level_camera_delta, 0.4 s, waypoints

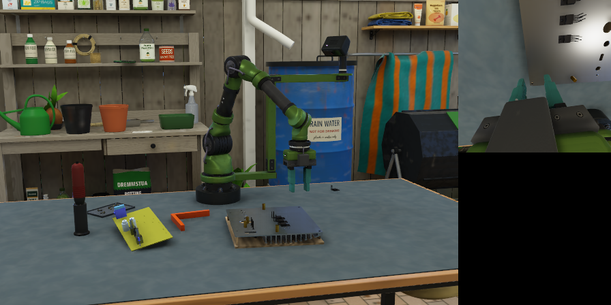R 220 397 1603, 0 100 -1, -98 0 -21, 39. Camera 510, 0 17 99, 100 1 0

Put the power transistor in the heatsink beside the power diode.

R573497646500490500497
